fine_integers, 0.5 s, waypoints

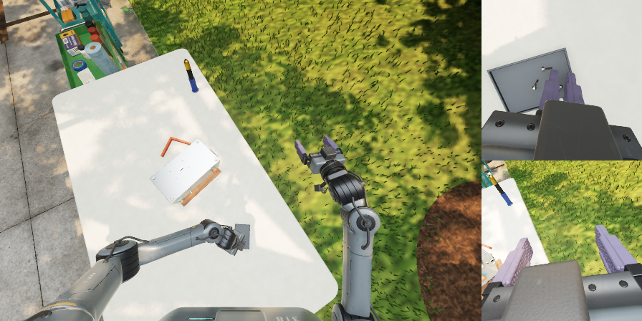R 506 -248 1183, 89 15 -43, 17 -99 0, 94. L 158 2 779, -16 -28 -95, -87 49 0, 12. Base. Head 0 69. Camera 216 0 1758, 36 0 -93, 0 -100 0
50553,-24835,118343,-25694,-2155,-16268,9400,15830,160,77946,14424,-24549,2327,1194,0,0,0,9,12000

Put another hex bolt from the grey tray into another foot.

50554,-24838,118347,-25694,-2161,-16256,9400,15834,161,78147,14437,-24551,2319,0,1,1,0,-3,12000
